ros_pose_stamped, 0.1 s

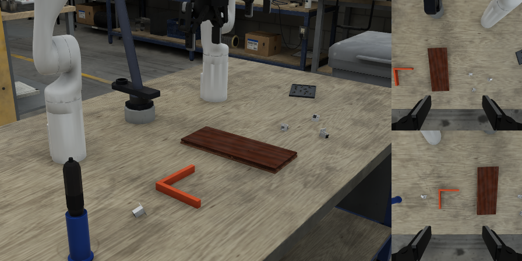R 417 -194 347, 0 0 -100, 0 100 0, 85. L 352 132 373, 0 0 -100, 0 100 0, 85. Camera 1074 -1027 571, -58 72 -38, 77 63 1
right_pose: {position: {x: 0.4175, y: -0.1936, z: 0.3474}, orientation: {x: 0.000, y: 1.000, z: 0.001, w: 0.000}}
right_gripper: {position: 0.0853}
left_pose: {position: {x: 0.3520, y: 0.1317, z: 0.3730}, orientation: {x: 0.001, y: -1.000, z: 0.001, w: 0.001}}
left_gripper: {position: 0.0854}

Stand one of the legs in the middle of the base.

right_pose: {position: {x: 0.4175, y: -0.1947, z: 0.3474}, orientation: {x: 0.000, y: 1.000, z: 0.001, w: 0.000}}
right_gripper: {position: 0.0453}
left_pose: {position: {x: 0.3520, y: 0.1317, z: 0.3720}, orientation: {x: 0.001, y: -1.000, z: 0.001, w: 0.001}}
left_gripper: {position: 0.0454}
